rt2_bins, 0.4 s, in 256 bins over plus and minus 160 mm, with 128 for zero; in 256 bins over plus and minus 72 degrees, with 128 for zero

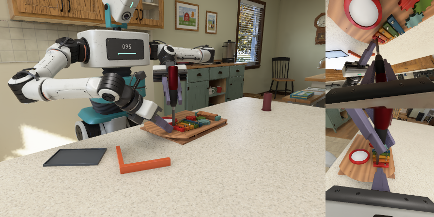R 526 -85 40, 2 77 -64, 100 -2 1, 0. L 526 -58 135, 66 -48 -58, 59 81 0, 29. Base. Camera 1026 -543 283, -73 63 -25, 66 75 -2

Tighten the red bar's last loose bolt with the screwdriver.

0 128 128 128 128 128 128 247 128 128 128 128 128 128 255 128 128 128
